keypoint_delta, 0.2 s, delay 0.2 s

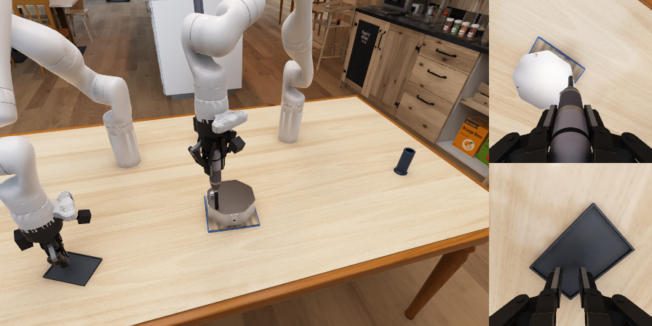R -441 632 428, 0 100 0, 56 0 -83, 20. L -66 451 582, 0 100 0, -71 0 -71, 32. Camera 1438, 1 61 79, 100 -2 0

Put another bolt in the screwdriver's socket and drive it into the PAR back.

L500505500507500508493500494
